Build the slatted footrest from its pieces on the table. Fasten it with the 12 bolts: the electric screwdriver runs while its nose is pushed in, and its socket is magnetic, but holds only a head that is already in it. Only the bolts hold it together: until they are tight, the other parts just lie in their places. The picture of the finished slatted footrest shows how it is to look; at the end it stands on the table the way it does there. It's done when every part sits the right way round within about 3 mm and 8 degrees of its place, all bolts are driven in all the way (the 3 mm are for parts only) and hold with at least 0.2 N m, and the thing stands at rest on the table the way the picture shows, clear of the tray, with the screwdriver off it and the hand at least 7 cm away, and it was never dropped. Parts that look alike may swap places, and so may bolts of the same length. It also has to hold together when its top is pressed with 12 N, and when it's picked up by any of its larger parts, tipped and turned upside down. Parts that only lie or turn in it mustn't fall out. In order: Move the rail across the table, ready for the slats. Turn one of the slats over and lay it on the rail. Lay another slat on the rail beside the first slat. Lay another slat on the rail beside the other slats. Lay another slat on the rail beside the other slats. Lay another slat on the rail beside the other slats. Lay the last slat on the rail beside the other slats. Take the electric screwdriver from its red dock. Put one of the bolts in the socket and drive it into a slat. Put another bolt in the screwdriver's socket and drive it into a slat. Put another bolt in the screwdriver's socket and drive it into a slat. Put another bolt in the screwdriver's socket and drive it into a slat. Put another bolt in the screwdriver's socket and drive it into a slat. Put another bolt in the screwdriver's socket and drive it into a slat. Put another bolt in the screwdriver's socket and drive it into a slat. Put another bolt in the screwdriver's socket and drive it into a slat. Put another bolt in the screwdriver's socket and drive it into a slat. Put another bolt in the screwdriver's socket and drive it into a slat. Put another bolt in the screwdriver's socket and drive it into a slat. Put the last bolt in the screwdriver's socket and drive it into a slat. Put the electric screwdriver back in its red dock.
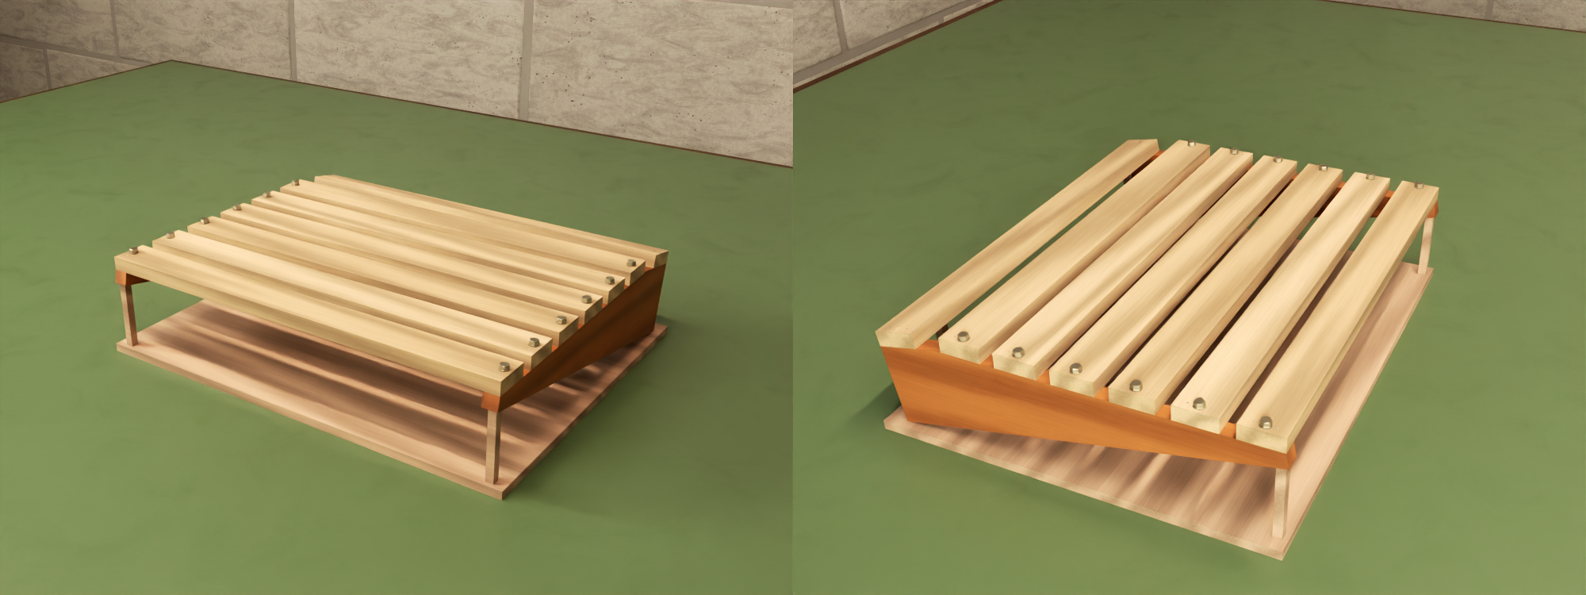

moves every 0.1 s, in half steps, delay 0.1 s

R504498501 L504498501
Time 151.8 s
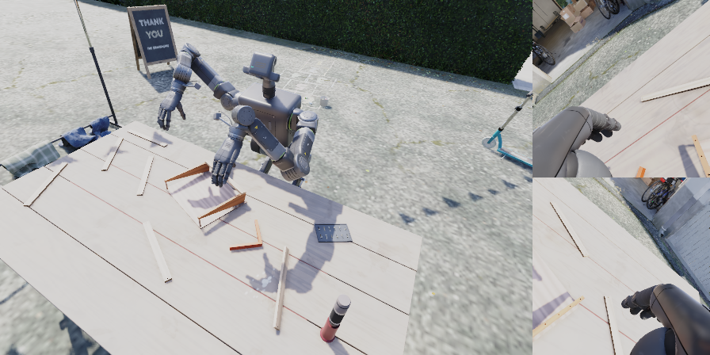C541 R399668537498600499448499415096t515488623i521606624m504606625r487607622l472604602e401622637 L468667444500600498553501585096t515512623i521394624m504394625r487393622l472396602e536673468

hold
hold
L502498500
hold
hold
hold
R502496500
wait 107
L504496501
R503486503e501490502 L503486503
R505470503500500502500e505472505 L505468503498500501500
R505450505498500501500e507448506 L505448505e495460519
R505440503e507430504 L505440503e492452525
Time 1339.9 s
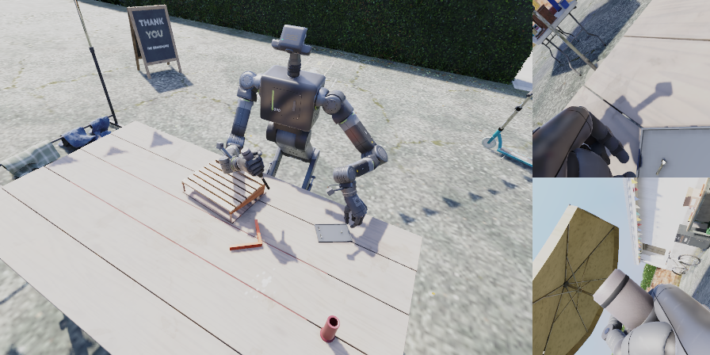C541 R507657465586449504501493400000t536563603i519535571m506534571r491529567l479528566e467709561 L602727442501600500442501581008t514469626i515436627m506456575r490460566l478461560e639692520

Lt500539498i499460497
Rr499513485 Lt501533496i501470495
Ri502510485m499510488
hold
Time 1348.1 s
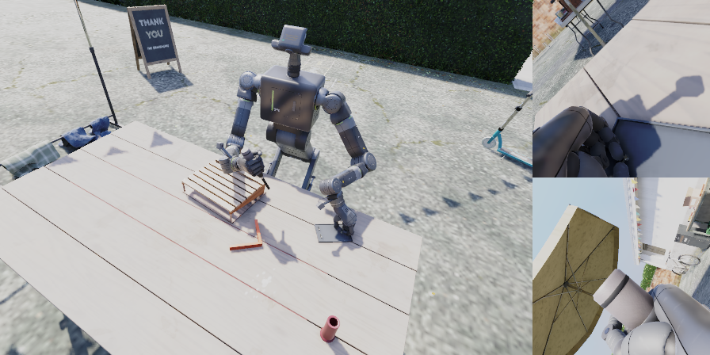C541 R507657465586449504501493400000t536563603i520535571m506534571r491529567l479528566e467710561 L596740440505600496428506569000t518462604i519443605m506457571r491460563l479461557e627701518

L499502504t500498500i500502500m500500497l500500498
Lt500498500i500502500m500500497r500500497l500500498
L499504504t500498500i500502500m500500497l500500498
Lt500498500i500503500m500500497r499500497l500499498
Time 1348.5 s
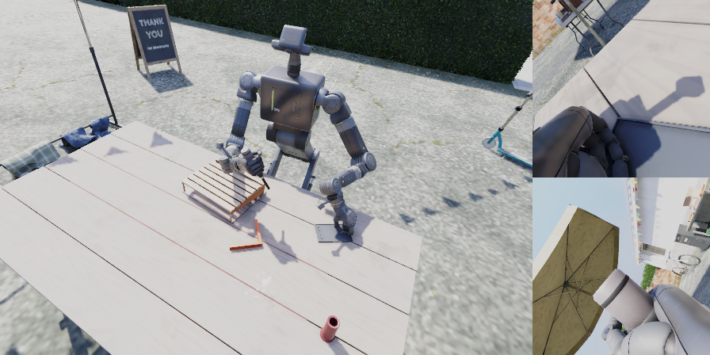C541 R507657465586449504501493400000t536563603i520535571m506534571r491529567l479528566e467710561 L596740440505600496428507569000t518460604i519445605m506457566r491460559l479460554e627701518

Lt500498500m500500497r499499498l500499498
Lt500497500m500499498l500499498
Lr500499499
Lm500498499r500499499l500499499
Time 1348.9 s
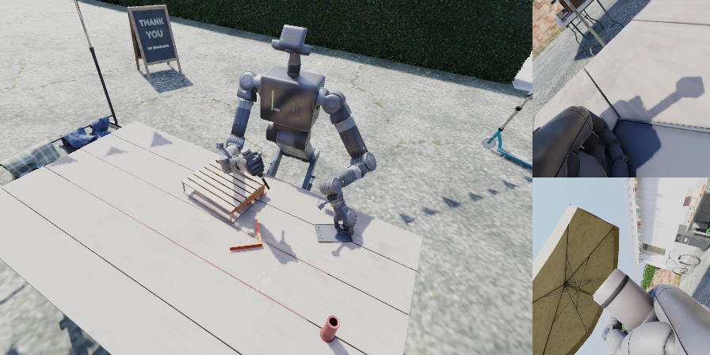C541 R507657465586449504501493400000t536563603i520535571m506534571r491529567l479528566e467710561 L596740440505600496428507569000t518459604i519445606m506456563r490459558l478459552e627701518

L499504504i500504499
Lr500499499
Li501504499r500499499
Lt501496499
Lr500499499
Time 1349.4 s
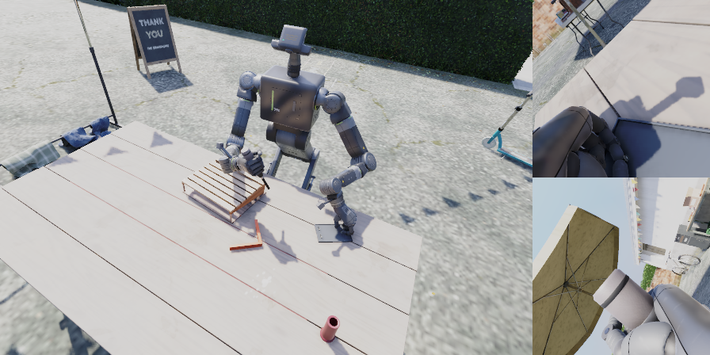C541 R507657465586449504501493400000t536563603i520535571m506534571r491529567l479528566e467710561 L596740440505600496428507569000t518459605i519445606m506455563r490458556l478458551e627701518

hold
Rr499513485 Le406582555
hold
Lt500496498i500505498
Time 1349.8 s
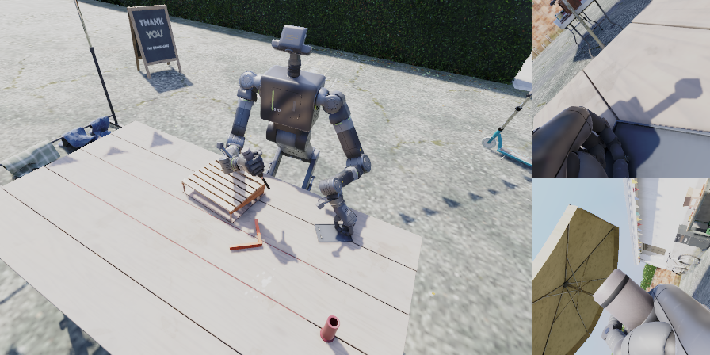C541 R507657465586449504501493400000t536563603i520535571m506534571r491529567l479528566e467709561 L596740440504600496428506569000t518459605i520445606m506455563r490457556l478458551e616710524

hold
L503502505
L503500505
Rm499510488 L501492504
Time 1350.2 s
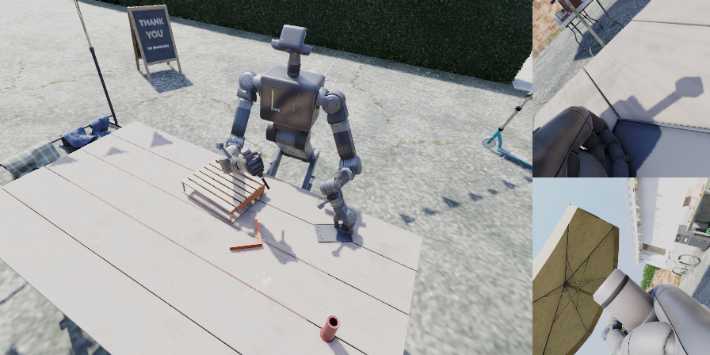C541 R507657465586449504501493400000t536563603i520535571m506534571r491529567l479528566e467709561 L596740440505600496428507569000t518459605i519446607m506455563r490457556l478458551e616711525

L499482504
L497464503501502502500
L493452502500504508500t500495498
L484448506500510518500
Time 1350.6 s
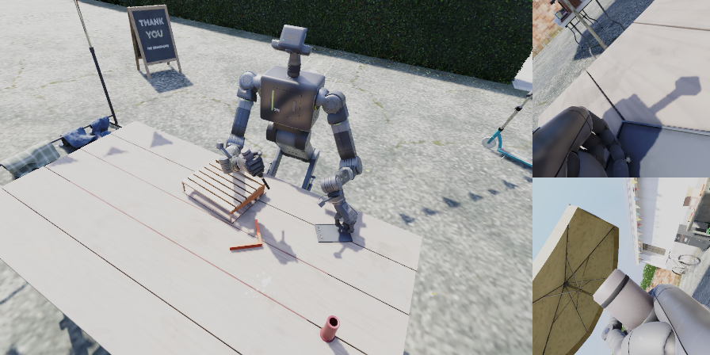C541 R507657465586449504501493400000t536563603i520535571m505534571r491529567l479528566e467709561 L596736441504600497428505569000t518459605i519446607m506455563r490457556l478458551e616711524

Rl499510481 L472452512499518529500i501505497
L461464517499526539500
L450476518498530549500
L444484519499534555500
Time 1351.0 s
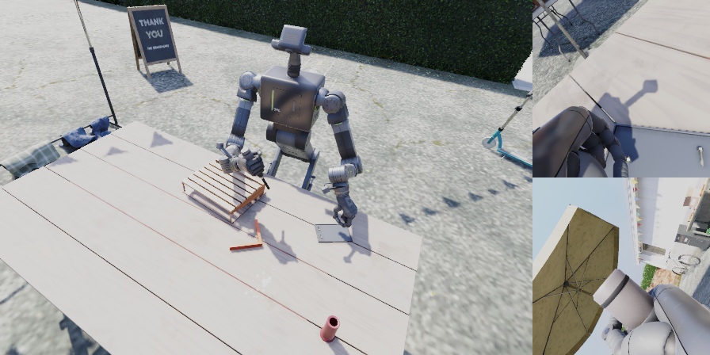C541 R507657465586449504501493400000t536563603i520535571m505534571r491529567l479528566e467709561 L587728443477597498441488580000t518458605i519446607m506455563r490457556l478458551e617712527

R503498503m500509487 L442488516498536559500
R511498499 L442488516498536559500e498514534
R520500495 L442490518498536559500
R533500490e505494489 L442490518498536559500
